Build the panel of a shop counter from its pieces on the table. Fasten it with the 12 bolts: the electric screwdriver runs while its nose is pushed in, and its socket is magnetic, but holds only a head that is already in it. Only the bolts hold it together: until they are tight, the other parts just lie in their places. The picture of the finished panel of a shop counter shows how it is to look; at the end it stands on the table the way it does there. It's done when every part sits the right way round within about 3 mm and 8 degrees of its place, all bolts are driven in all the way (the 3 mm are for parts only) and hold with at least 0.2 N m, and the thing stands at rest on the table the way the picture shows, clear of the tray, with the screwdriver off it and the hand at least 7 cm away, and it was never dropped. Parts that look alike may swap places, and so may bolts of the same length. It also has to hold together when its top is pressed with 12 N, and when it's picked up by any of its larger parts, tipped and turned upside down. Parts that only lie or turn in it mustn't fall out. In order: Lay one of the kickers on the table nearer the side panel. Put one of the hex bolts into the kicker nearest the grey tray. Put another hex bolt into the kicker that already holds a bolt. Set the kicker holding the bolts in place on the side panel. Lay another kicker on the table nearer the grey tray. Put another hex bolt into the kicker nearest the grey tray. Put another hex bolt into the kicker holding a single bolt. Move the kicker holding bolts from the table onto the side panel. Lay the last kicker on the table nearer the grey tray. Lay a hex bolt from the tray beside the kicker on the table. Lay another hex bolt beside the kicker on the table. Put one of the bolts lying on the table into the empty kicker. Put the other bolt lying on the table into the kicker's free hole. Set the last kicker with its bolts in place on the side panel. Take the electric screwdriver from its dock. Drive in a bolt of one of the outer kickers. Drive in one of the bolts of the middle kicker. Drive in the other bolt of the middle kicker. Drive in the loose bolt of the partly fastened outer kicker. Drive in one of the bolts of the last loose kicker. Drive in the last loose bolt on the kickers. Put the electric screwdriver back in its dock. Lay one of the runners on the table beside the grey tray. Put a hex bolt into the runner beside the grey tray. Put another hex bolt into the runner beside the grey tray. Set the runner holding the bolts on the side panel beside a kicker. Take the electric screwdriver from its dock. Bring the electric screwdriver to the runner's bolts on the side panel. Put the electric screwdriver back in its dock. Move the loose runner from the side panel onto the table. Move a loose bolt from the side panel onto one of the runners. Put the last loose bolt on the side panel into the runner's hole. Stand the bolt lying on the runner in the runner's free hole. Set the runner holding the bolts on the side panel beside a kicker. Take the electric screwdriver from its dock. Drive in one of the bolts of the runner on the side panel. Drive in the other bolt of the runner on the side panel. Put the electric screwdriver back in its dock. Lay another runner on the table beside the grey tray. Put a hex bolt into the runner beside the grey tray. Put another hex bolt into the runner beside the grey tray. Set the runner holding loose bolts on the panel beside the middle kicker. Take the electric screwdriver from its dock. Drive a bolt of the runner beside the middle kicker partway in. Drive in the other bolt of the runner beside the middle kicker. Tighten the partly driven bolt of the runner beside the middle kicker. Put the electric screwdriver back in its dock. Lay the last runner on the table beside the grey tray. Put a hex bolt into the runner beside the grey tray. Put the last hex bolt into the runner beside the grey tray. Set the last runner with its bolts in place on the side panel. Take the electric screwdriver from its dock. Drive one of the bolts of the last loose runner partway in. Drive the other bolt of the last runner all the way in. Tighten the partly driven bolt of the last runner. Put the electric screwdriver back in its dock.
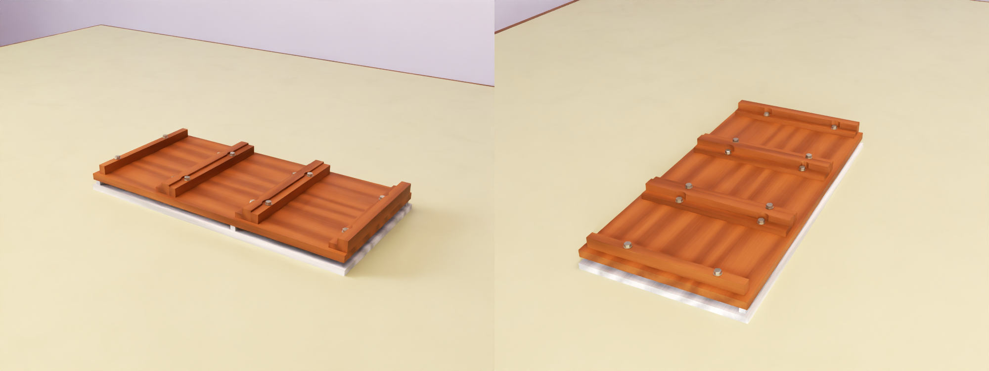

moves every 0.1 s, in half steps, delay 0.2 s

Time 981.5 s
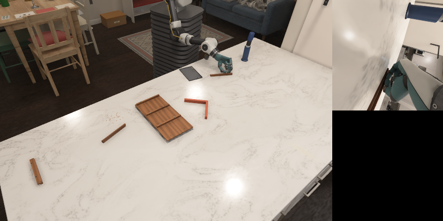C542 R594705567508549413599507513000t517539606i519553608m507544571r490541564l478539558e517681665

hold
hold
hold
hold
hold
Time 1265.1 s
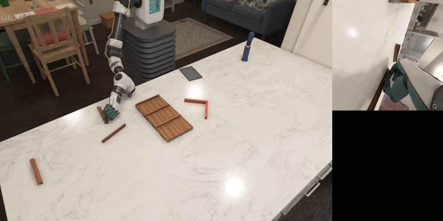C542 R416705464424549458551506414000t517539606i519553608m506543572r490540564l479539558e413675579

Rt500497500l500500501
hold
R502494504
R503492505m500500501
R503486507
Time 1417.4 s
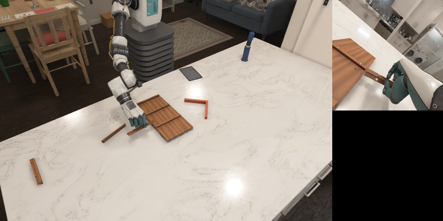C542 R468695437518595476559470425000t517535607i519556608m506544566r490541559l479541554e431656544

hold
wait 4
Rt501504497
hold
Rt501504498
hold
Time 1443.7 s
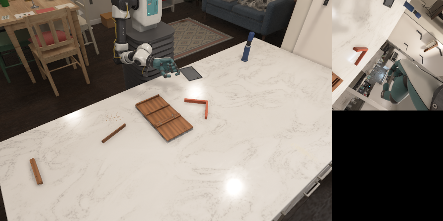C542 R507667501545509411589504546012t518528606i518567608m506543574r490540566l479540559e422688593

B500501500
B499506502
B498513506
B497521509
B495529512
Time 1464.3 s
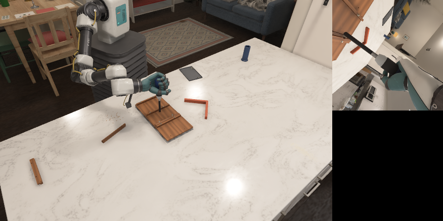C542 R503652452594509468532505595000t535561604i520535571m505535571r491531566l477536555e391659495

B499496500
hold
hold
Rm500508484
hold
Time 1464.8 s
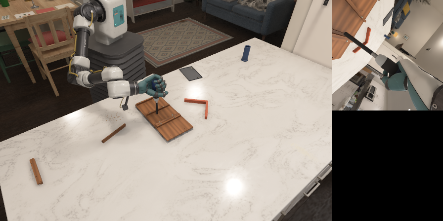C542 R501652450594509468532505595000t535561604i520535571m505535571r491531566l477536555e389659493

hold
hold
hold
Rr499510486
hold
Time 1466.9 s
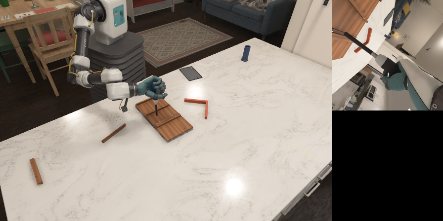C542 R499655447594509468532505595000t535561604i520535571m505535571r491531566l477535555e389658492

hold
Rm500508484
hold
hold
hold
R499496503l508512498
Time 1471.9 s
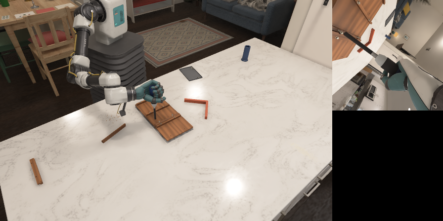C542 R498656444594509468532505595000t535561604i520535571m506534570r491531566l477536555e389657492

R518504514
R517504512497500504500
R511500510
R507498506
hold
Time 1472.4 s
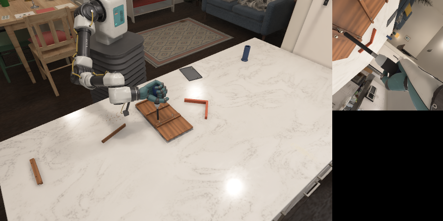C542 R502658446594509468532507595000t535561604i520535571m505535571r491531566l477535555e393659494

R499494503
hold
hold
Rm500508485
hold
hold
hold
hold
Rl508512498
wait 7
Rm500508484
hold
hold
hold
hold
Rr499509485
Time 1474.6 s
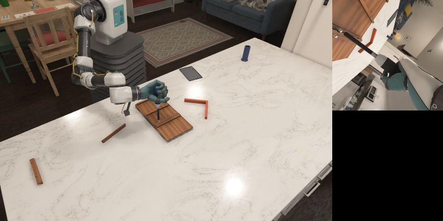C542 R502658446594509468532507595000t535561604i520535571m506534570r491531566l477536555e393660494

hold
hold
Rm499509486
hold
hold
hold
hold
hold
hold
Rm500509487r499510486
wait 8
Ri501510487
hold
hold
Rm499509487
hold
hold
Rm500509487r498510486
hold
hold
hold
hold
hold
Ri500510488
R500498504
R502502504
R504506503m500508486r499510487
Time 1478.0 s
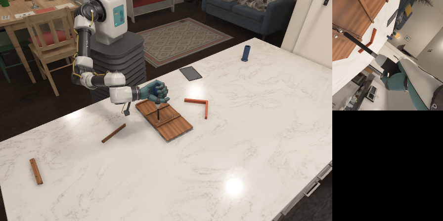C542 R502658446594509468532507595000t535561604i519535571m505535571r491531565l477536555e393660494

R503508501
R503508501
R501506502
R499502503
R497500504m499508485
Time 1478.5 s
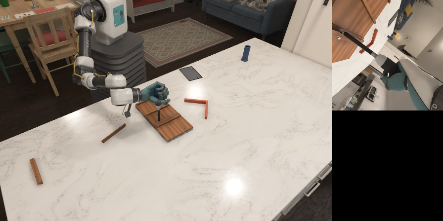C542 R503661446594509468532507595000t535561604i519535571m506535571r491531566l477536555e395660495

R497500504i501510488
R495502504
Rm500508485
hold
hold
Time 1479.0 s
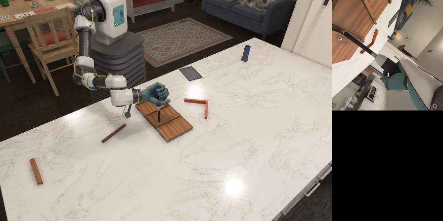C542 R503661446594509468532507595000t535561604i520535571m505535571r491531566l477535555e394660495

hold
hold
hold
hold
hold
hold
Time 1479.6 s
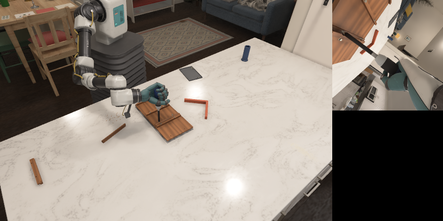C542 R503661446594510468532507595000t535561604i520535571m505534570r491531566l477536555e394660495

Rr498509486
hold
hold
hold
hold
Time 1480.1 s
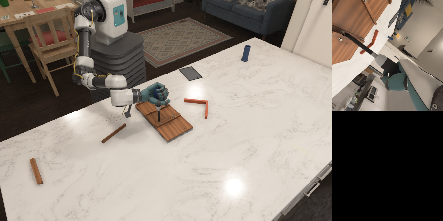C542 R503661446594510468532507595000t535561604i520535571m505534570r491531566l477536555e394660495

hold
hold
hold
Rr499509486
hold
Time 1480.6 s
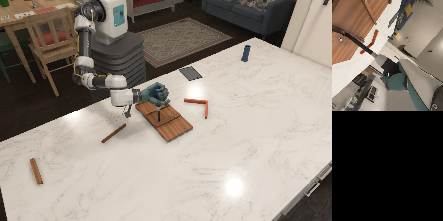C542 R503661446594510468532507595000t535561604i520535571m505534570r491531566l477536555e394660495

Ri501509487
Rm500509487
hold
hold
hold
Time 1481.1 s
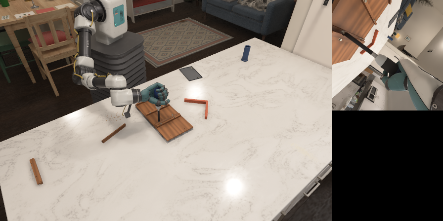C542 R503662446594510468532507595000t535561604i520535571m506534570r491531566l477536555e394661495

hold
hold
hold
hold
hold
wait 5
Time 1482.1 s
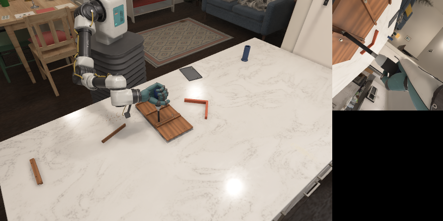C542 R503662446594510468532507595000t535561604i520535571m506534570r491531566l477536555e394661495

hold
hold
Rr499509486
Ri500510487
Rm500509488
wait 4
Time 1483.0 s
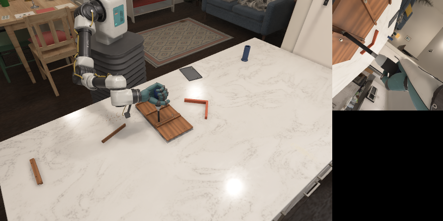C542 R503662446594510468532507595000t535561604i519535571m506535571r491531566l477536555e394661495

hold
hold
Rm499509486
hold
Rm500508486
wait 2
Ri501510487
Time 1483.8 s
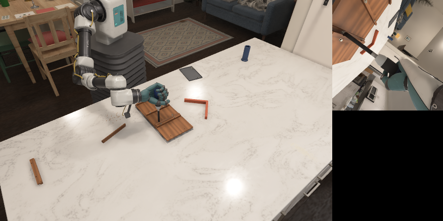C542 R503662446594510468532507595000t535561604i519535571m505535571r491531566l477535555e394661495

hold
Rm500508485
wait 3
R499502503
R499504503
R502504504
R502504504
R503506501
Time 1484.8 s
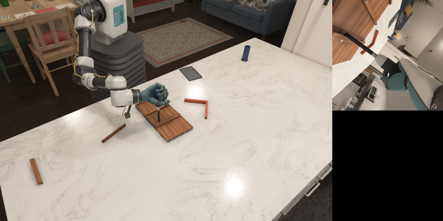C542 R503662446594510468532507595000t535561604i520535571m506534570r491531566l477536555e395661495

hold
R501506502
hold
hold
R499506503m499509487
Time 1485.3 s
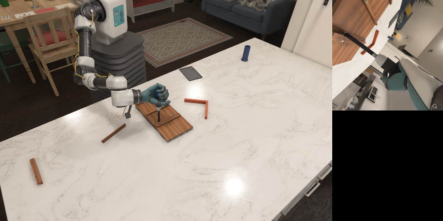C542 R503663446594511468532507595000t535561604i520535571m506534570r491531566l477536555e396661495

hold
R499506503
R499506503m500509487
hold
R499506503
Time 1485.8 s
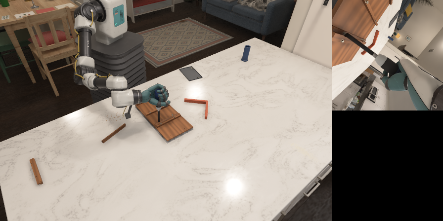C542 R503663446594511468532507595000t535561604i520535571m505534570r491531566l477536555e396661495

hold
hold
hold
Rl508512497
hold
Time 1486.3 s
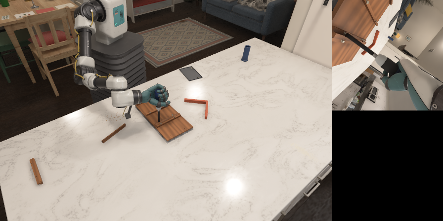C542 R503663446594511468532507595000t535561604i520535571m505534570r491531566l477536555e396661495

hold
hold
Rm500510488
Ri502509487
R500506504
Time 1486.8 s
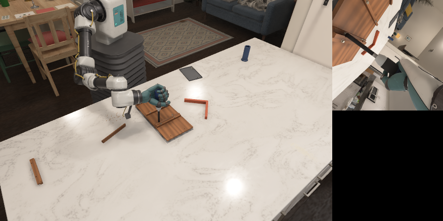C542 R503663446594511468532507595000t535561604i520535571m505534570r491531566l477536555e396661495

hold
R499508503
hold
Ri501510488
Rm500509486
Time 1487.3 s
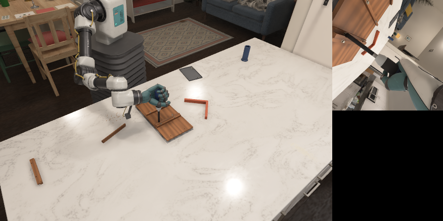C542 R503664446594511468532507595000t535561604i520535571m505535571r491531565l477535555e396661495

hold
R500508504i500510488
hold
Rm500508486r499510486
Rl508512498
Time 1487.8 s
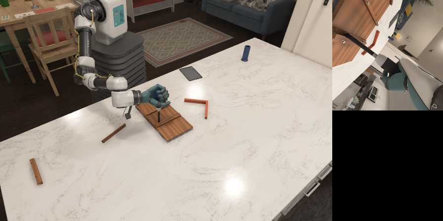C542 R503664446594511468532507595000t535561604i519535571m505535571r491531565l477535555e396661495

hold
hold
R499506503
hold
Rm500508485
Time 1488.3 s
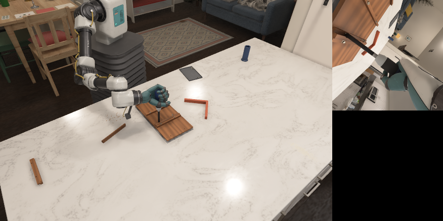C542 R503664446594511468532507595000t535561604i519535571m505535571r491531566l477536555e396661495

hold
hold
hold
hold
hold
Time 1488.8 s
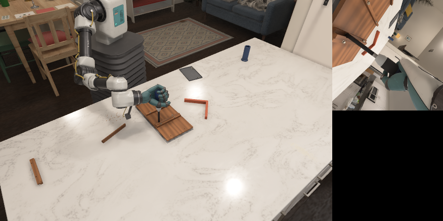C542 R503664446594511468532507595000t535561604i519535571m506534570r491531566l477536555e396661495

Rm500509487
Ri501510488
hold
hold
hold
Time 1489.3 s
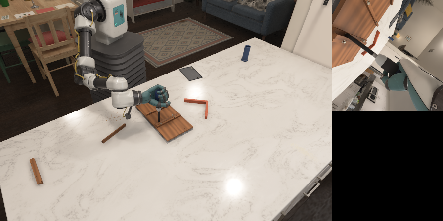C542 R503664446594511468532507595000t535561604i520535571m506534570r491531566l477536555e396661495

hold
hold
hold
hold
hold
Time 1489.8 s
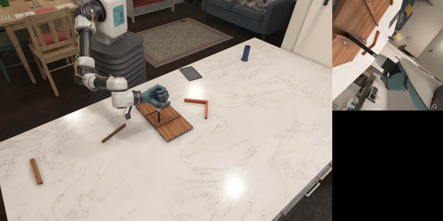C542 R503664446594511468532507595000t535561604i520535571m506534570r491531566l477536555e396661495

hold
Rm499510488r498510487
hold
hold
Ri501509487
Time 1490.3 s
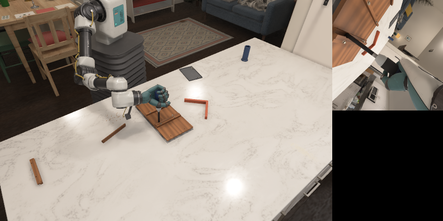C542 R503664446594511468532507595000t535561604i520535571m505534570r491531566l477536555e396661495

hold
hold
Rm500509487r499509486
hold
hold
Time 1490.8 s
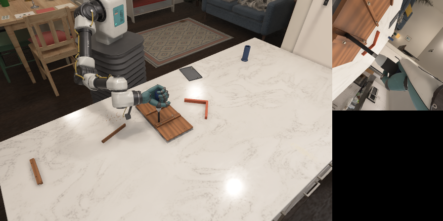C542 R503664446594511468531507595000t535561604i520535571m505535571r491531566l477536556e396661495

hold
hold
hold
hold
hold
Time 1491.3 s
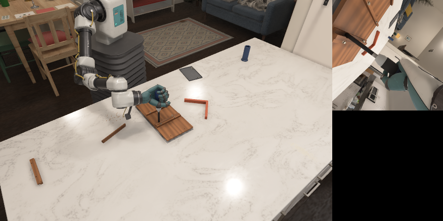C542 R503664446594511468532507595000t535561604i520535571m505534571r491531566l477536556e396661495

hold
Rr499509485
Rm500509487l508511497
hold
hold
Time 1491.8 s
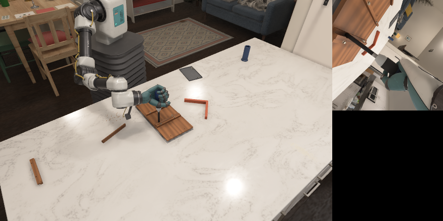C542 R503664446594511468532507595000t535561604i520535571m505534570r491531566l477536555e396661495

hold
hold
hold
hold
hold
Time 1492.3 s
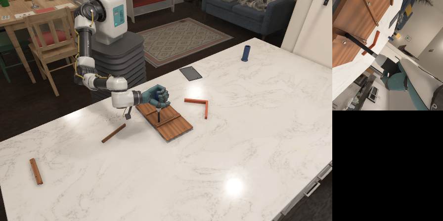C542 R503664446594511468532507595000t535561604i520535571m505534570r491531566l477536555e396661495

hold
hold
hold
hold
hold
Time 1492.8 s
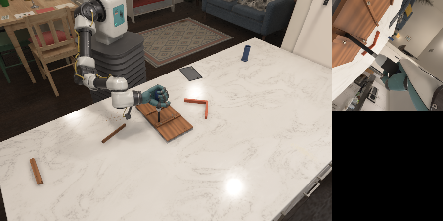C542 R503664446594511468532507595000t535561604i520535571m505534570r491531566l477536555e396661495

hold
hold
hold
hold
hold
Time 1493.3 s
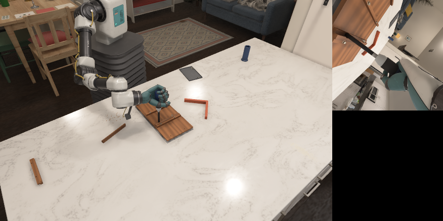C542 R503664446594511468532507595000t535561604i520535571m505534570r491531566l477536555e396661495

hold
Ri501509486
hold
hold
hold
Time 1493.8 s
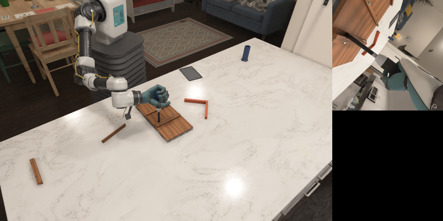C542 R503664446594511468532507595000t535561604i520535571m505534570r491531566l477536555e396661495

hold
hold
hold
Ri501509487
hold
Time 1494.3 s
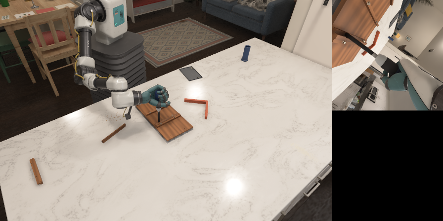C542 R503664446594511468532507595000t535561604i520535571m505534570r491531565l477536555e396661495

Rr499510486
hold
hold
hold
hold
